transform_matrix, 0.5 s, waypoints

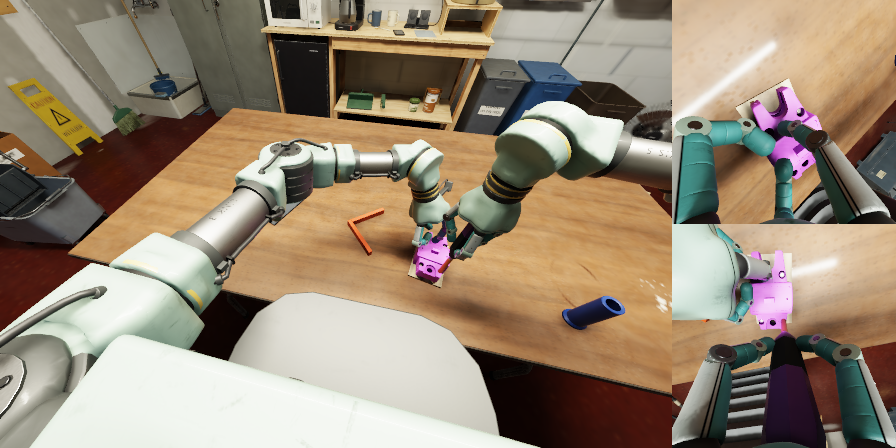R 417 -186 167, 0 0 -100, -70 -72 0, 28, tips 0 -20 147, 21 12 146, -19 11 146. L 505 -171 60, -11 -42 -90, -7 -90 43, 9, tips 0 0 146, 16 -9 108, -16 -10 108. Base. Camera 99 15 564, 62 14 -78, 22 -98 0
right matrix: 0.716 -0.698 0.000 0.417 -0.698 -0.716 0.000 -0.186 0.000 0.000 -1.000 0.167; gripper: 0.028; thumb: 0.000 -0.020 0.147; index: 0.021 0.012 0.146; middle: -0.019 0.011 0.146
left matrix: 0.991 -0.072 -0.112 0.505 -0.113 -0.902 -0.417 -0.171 -0.071 0.426 -0.902 0.060; gripper: 0.009; thumb: 0.000 0.000 0.146; index: 0.016 -0.009 0.108; middle: -0.016 -0.010 0.108
base: 0.000 0.000 0.000

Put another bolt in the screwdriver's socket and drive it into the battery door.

right matrix: 0.716 -0.698 -0.001 0.418 -0.698 -0.716 0.001 -0.186 -0.001 0.000 -1.000 0.172; gripper: 0.009; thumb: 0.000 -0.015 0.144; index: 0.013 0.007 0.143; middle: -0.011 0.007 0.143
left matrix: 0.991 -0.071 -0.112 0.505 -0.112 -0.905 -0.410 -0.170 -0.072 0.419 -0.905 0.052; thumb: 0.000 -0.001 0.147; index: 0.017 -0.009 0.109
